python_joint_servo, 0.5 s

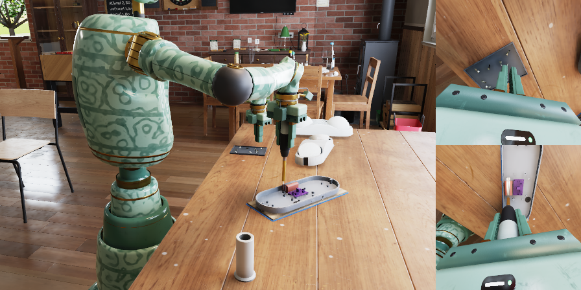R joints 75 65 -74 109 115 -109 49, 444 -334 183, 0 0 -100, 49 -87 0, 30. L joints 73 17 -87 71 96 -94 102, 534 87 56, 3 0 -100, 31 -95 0, 6. Torso joints 332. Base. Camera -52 -1305 542, 26 91 -32, 96 -29 -2
right.servo_j([1.314, 1.127, -1.291, 1.910, 2.010, -1.902, 0.855])
right.gripper.move(0.030)
left.servo_j([1.282, 0.290, -1.521, 1.241, 1.675, -1.637, 1.785])
left.gripper.move(0.006)
torso.move(0.332)
base.move(0.000, 0.000, 0.000)

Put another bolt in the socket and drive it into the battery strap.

right.servo_j([1.266, 1.117, -1.293, 1.891, 1.948, -1.848, 0.821])
right.gripper.move(0.000)
left.servo_j([1.224, 0.252, -1.523, 1.141, 1.607, -1.560, 1.724])
left.gripper.move(0.008)
